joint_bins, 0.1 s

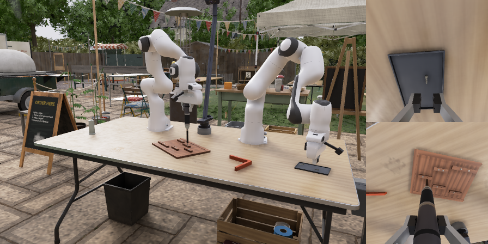R joints 3 13 48 120 -12 51 79, 432 71 251, 1 1 -100, -36 -93 -1, 30. L joints -90 33 38 130 -44 29 -120, 408 739 50, 0 0 -100, 97 -22 0, 18. Camera 1811 738 511, -87 -44 -21, -45 89 0

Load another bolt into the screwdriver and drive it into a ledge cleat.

129 129 127 128 127 127 129 0 130 130 126 127 126 127 129 56
